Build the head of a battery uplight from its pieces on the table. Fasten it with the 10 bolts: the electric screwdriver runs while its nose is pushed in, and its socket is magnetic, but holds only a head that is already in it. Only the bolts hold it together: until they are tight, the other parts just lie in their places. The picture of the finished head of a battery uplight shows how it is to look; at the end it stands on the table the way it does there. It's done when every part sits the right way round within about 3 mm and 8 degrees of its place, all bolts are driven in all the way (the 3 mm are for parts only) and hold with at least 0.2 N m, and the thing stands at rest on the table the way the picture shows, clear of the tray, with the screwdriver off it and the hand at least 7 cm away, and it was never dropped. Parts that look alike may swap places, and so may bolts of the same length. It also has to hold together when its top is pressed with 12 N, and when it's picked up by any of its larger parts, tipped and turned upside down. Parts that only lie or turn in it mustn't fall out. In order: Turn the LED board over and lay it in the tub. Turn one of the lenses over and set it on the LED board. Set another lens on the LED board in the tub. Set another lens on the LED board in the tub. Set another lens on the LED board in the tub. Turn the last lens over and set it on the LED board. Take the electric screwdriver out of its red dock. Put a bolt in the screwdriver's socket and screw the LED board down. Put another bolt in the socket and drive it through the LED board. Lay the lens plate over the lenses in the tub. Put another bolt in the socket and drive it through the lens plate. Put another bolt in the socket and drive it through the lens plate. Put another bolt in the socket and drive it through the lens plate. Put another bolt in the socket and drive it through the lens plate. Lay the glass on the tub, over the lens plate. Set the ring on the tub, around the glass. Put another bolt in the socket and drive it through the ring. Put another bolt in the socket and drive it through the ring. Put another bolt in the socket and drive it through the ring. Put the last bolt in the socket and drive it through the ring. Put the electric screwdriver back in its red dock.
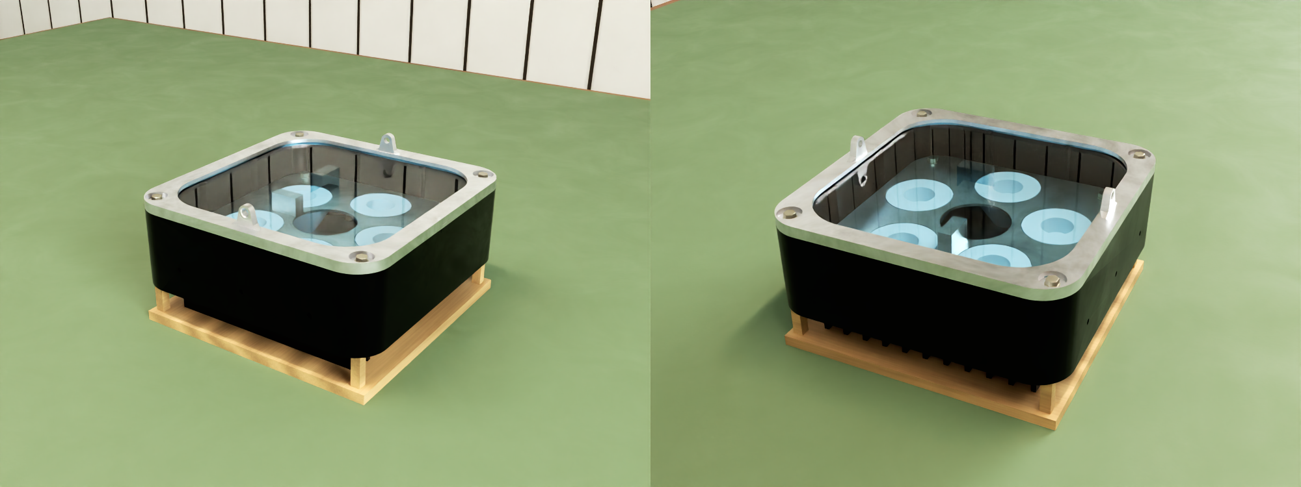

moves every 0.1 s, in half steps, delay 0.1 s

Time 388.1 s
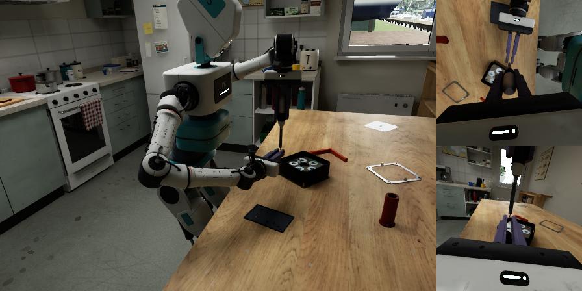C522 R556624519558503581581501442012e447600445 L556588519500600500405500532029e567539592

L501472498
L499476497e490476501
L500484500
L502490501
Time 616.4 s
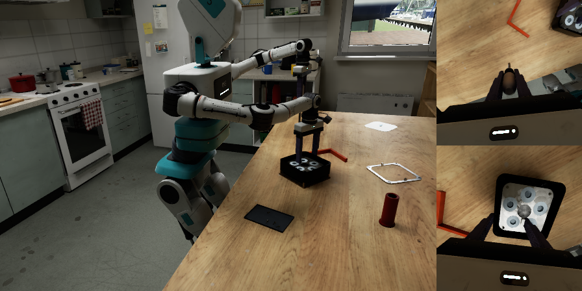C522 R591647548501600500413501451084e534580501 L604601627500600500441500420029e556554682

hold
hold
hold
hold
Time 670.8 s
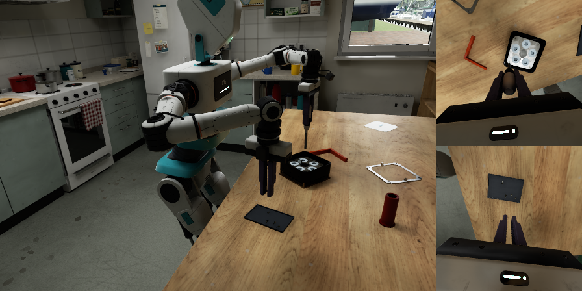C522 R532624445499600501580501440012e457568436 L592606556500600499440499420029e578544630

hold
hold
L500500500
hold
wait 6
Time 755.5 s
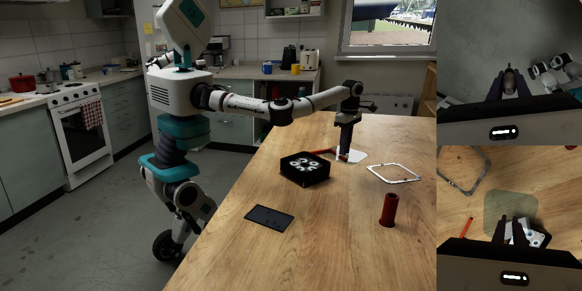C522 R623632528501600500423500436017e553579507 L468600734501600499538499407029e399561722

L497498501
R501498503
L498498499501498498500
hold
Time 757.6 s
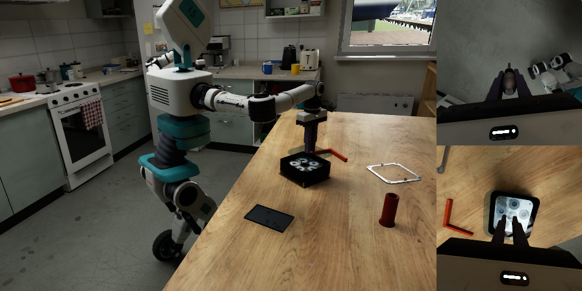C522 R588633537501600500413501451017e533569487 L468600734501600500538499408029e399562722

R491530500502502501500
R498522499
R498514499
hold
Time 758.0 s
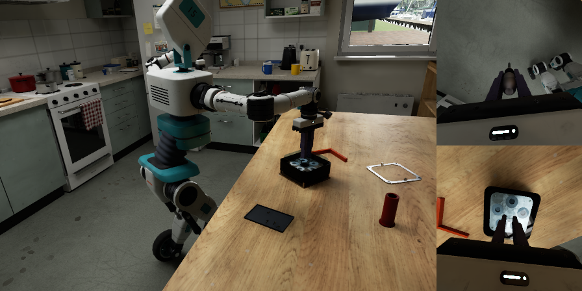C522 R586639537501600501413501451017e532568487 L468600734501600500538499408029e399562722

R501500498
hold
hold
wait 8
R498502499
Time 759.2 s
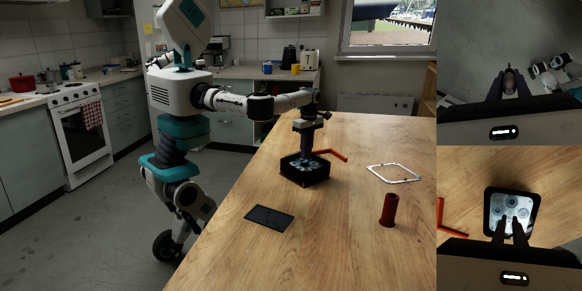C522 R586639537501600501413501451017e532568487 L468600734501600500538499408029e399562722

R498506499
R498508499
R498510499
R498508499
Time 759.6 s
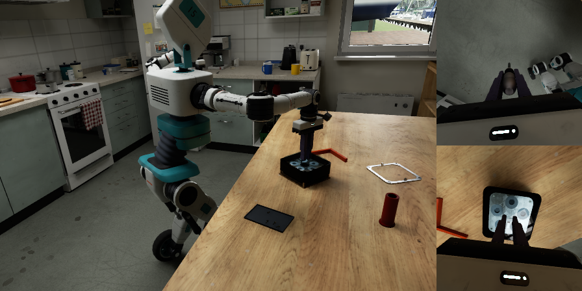C522 R586641537501600501413501451017e532568487 L468600734501600500538499408029e399562722

R500506500500498500500
hold
R500502500
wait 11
R500502500500500500515
R500502500500500500512
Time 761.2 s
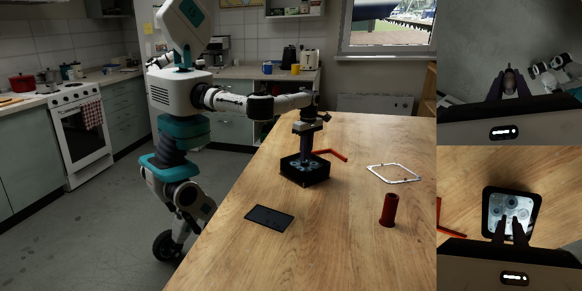C522 R586641537501600500413501451017e532568487 L468600734501600500538499408029e399562722

hold
hold
R500502500
hold
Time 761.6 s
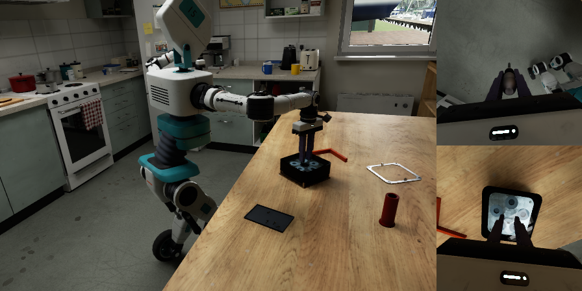C522 R586642537501600500413501451029e532568487 L468600734501600500538499408029e399562722

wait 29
R500498500
R500494500
R498490499
R499480497
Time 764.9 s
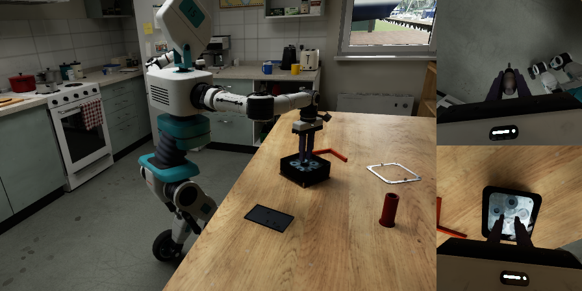C522 R586640537501600500413501451029e531568487 L468600734501600500538499408029e399562722

R500472500
R500470500
R502472501
R502476501
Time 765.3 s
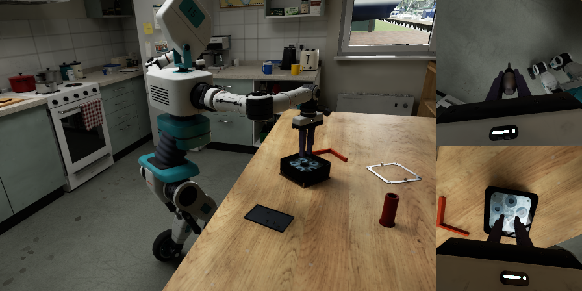C522 R586634537501600500413501451029e531568486 L468600734501600500538499408029e399562722

R502484501
R500492500
hold
hold
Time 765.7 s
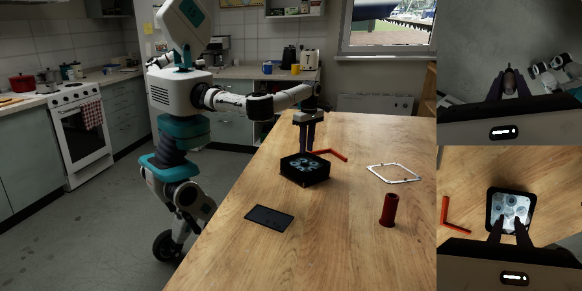C522 R586632537501600500413501451029e531568487 L468600734501600500538499408029e399562722

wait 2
B502500500
B510500500
B522500500
B535500500
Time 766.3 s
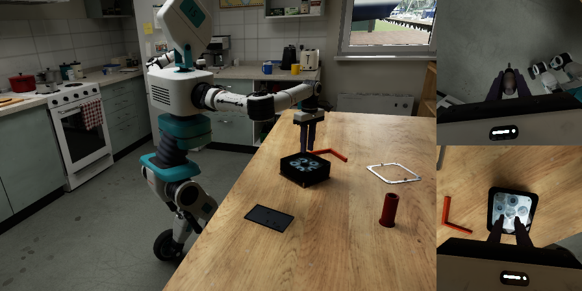C522 R589631539501600501413501451029e535568489 L471600737501600500538499408029e402562725

B546500499
R501502498 L504500502499502502500 B555500499
B560500499
R501500503 L500500500 B562500500
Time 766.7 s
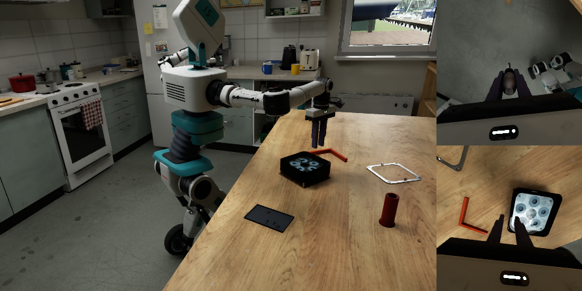C522 R608632553501600500413501451029e553568503 L491600751501600499537499407029e421561739

R501500503 B561500500
R500500500 B557500499
R499500497 L501498498 B551500499
B542500500
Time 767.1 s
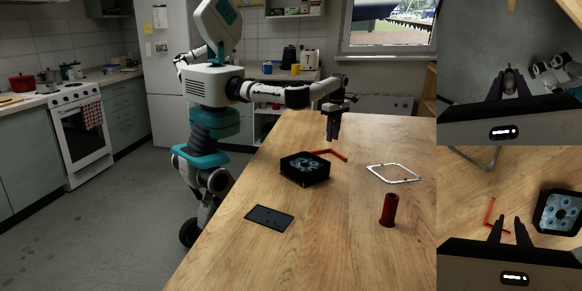C522 R628632569501600500413501451029e573568518 L511600767500600499537499407029e442561755

L498498499 B530500500
B518500500
R498498499
hold
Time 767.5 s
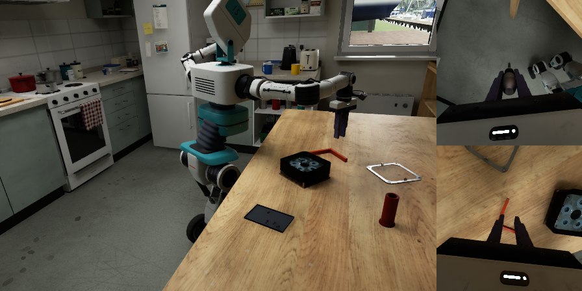C522 R636632574501600500413501451029e581568524 L518601772500600499537499407029e449562760

L498496499
hold
hold
hold
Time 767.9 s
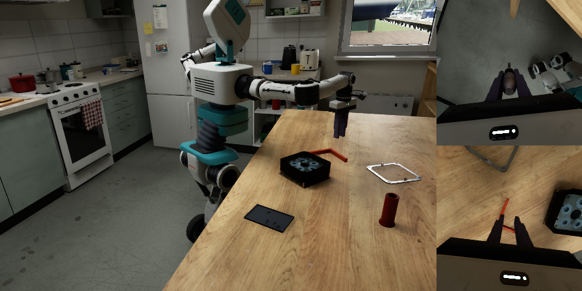C522 R635632574501600500413501451029e580568524 L518600772500600499537499407029e449562760

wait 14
R500500500500500500503
R506502497500494500500
R516506491500486500495
R532510483500476500500
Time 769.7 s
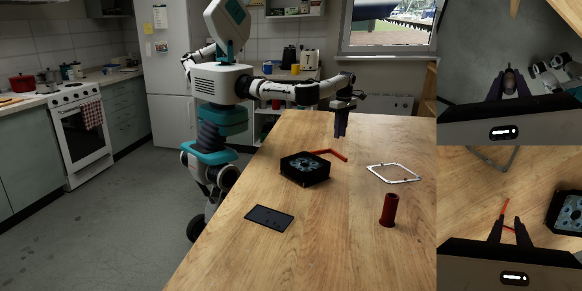C522 R636632573501600500415501448032e581568524 L518600772500600499537499407029e449562760

R546516477500464500490
R561520467500450500500
R575524458500440500488
R581526455501434498500
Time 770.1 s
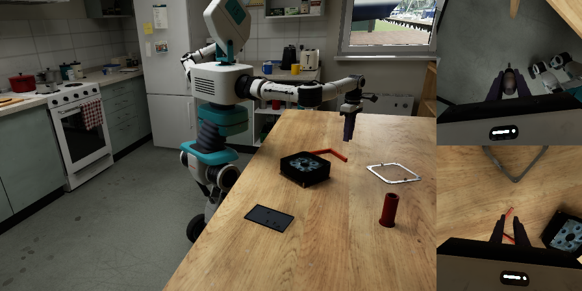C522 R648636567500600501435501424020e587572528 L518600772500600499537499407029e449562760

R583526456499432497500
R583524456499434497500
R581526455499434497500
R573530457499440497500
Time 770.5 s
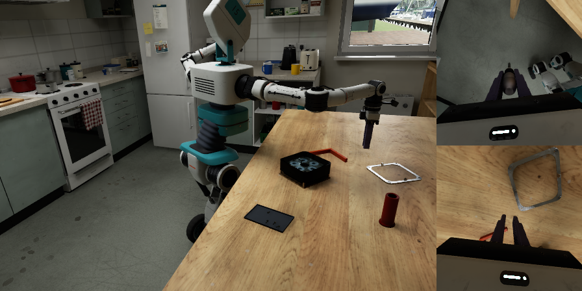C522 R666641557499600502480501402020e596579537 L518600772501600499537499407029e449562760

R564534466499450497503
R547536475499462497500
R531532485497476496500
R516526491497488496500
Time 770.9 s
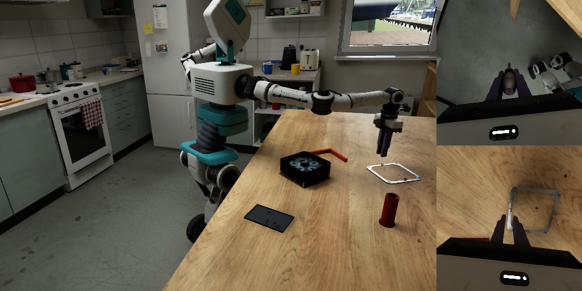C522 R678649550499600502514502401020e604584547 L518600772500600499537499407029e449562760

R506518497499496497503
R503510499498498499495
R500504500500500500500
hold
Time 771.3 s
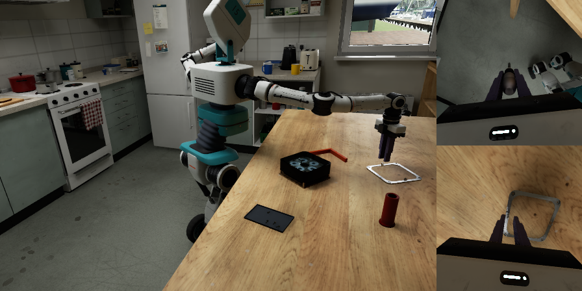C522 R679652550500600501518501402019e604585548 L518600772500600499537499407029e449562760

hold
hold
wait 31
R500504500
R499510502500502500500
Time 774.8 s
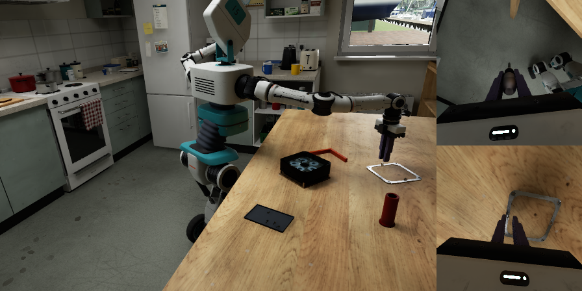C522 R679653550500600501517501402018e604585548 L518600772500600499537499407029e449562760

R498516504500504500500
R500520504498504499500
R502522505
R501520503500502500500
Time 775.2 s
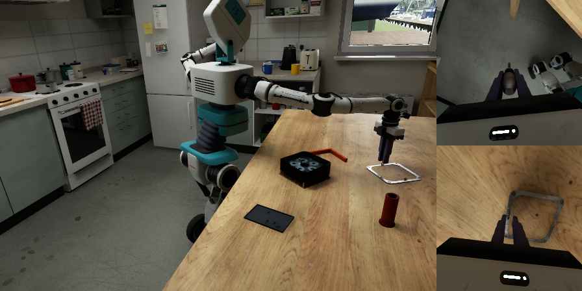C522 R679656551500600501515501401018e604586548 L518600772500600499537499407029e449562760

R500514500
R501508498
hold
R500500500
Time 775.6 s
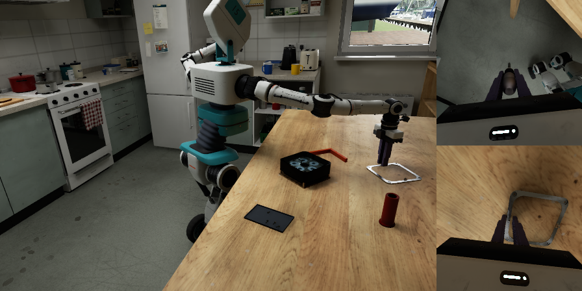C522 R679659551500600501514501401018e604587549 L518600772500600499537499407029e449562760

R500500500500500500482
R500500500
hold
hold
hold
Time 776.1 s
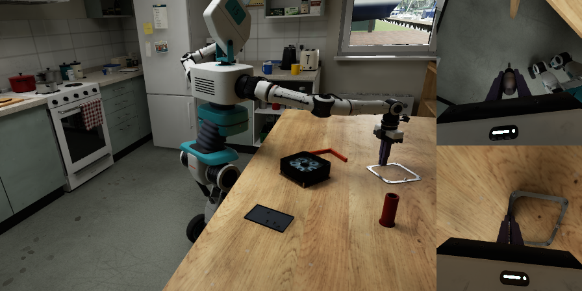C522 R679659551500600501514501401003e604587549 L518600772500600499537499407029e449562760

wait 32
R500496500
R500492500
R498480499
R498464499500498500500
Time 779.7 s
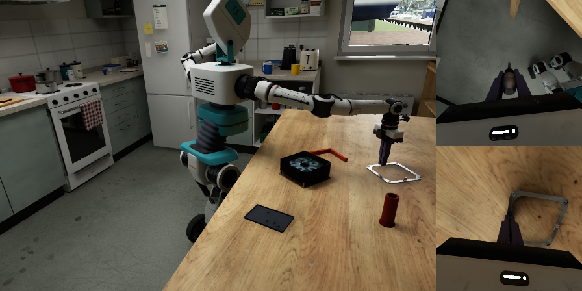C522 R679658551500600501514501401003e604586548 L518600772500600499537499407029e449562760

R498448508500492500500
R495440522500484500500
R489438533500474500500
R480440541500464500500
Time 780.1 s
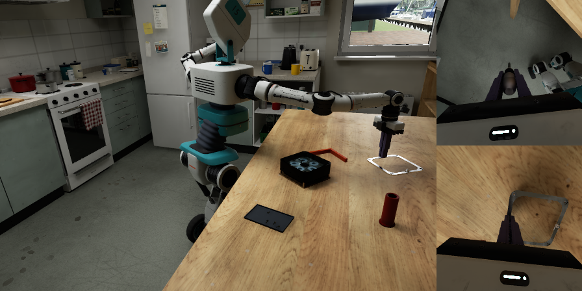C522 R678646554500600501523501403003e603583546 L518600772500600499537499407029e449562760

R474442552499456502500
R472444560501454503500
R472446564501452503500
R473446563502452501500
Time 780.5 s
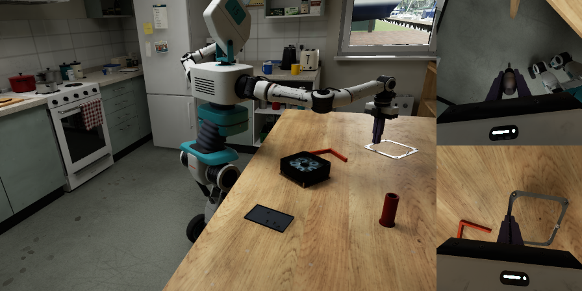C522 R673634566500600501554501416003e602580544 L518600772500600499537499407029e449561760

R472452564502452501500
R470462568500452500500
R470476572500450500500
R468488576501452503500
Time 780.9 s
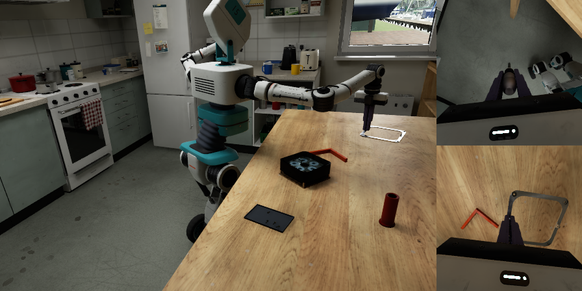C522 R667624581500600500581500441003e604579546 L518600772500600499537499407029e449561760

R468496580501452503500e512498520
R466498580500452500500
R466500580500452500500
R464502579500452500500
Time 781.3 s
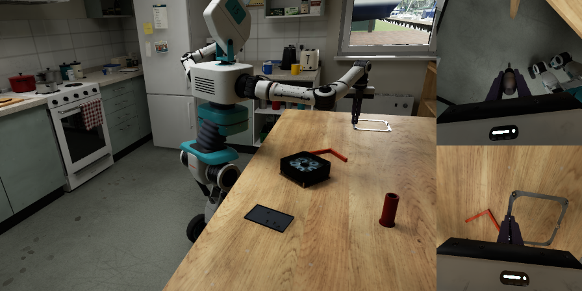C522 R660623599499600500597501475003e607580552 L518600772500600499537499407029e449561760

R465500581502452501500
R468498580502452501500
R469498579500452500500e519498540
R467500578500452500500
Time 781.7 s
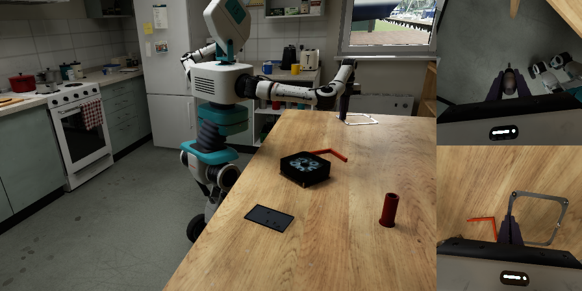C522 R653623617499600500599501512003e611581560 L518600772500600499537499407029e449562760

R466498580502452501500e517486541
R468498580502452501500 Le497492501
R469500574501456498500
R471500566503460499500e510490540
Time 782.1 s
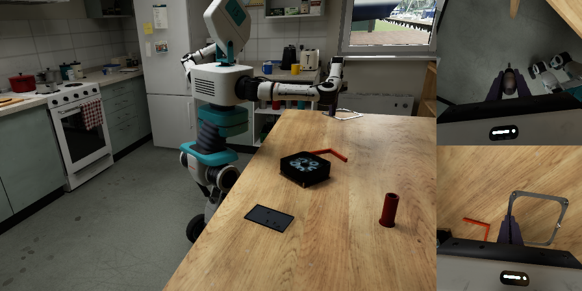C522 R645623634499600499588502547003e615577570 L518600772501600500537499407029e449561760

R478500549502470501500
R487498532500480500500
R494500515500488500500
hold
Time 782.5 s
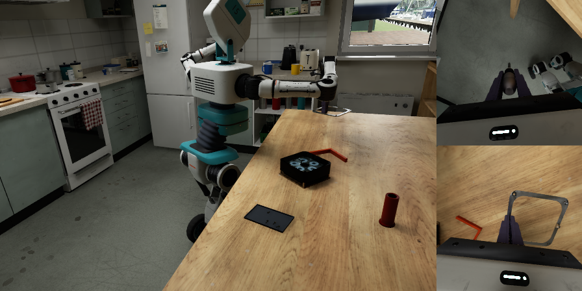C522 R641623644499600499576502565003e616577576 L518600772500600499537499407029e449561760

R499500502
hold
R500500500
B500500501
R500498504 L493498501 B500500509
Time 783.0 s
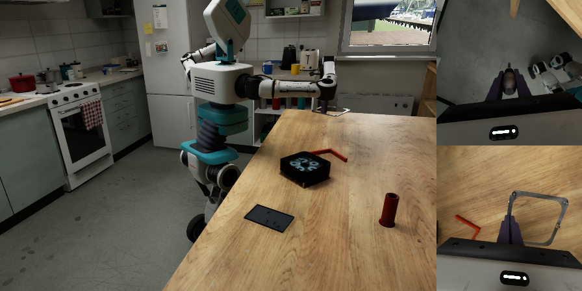C522 R641623645499600499576502565003e616577576 L518600772500600499537499407029e449561760

R497498523501496498500 L476498503500496500500 B500500525
R491498550501490498500 L452498508500490500500 B500500543
R487498566498488499500 L436500509498486499500 B500500555
R487498559498488499500 L442500503498488499500 B500500558
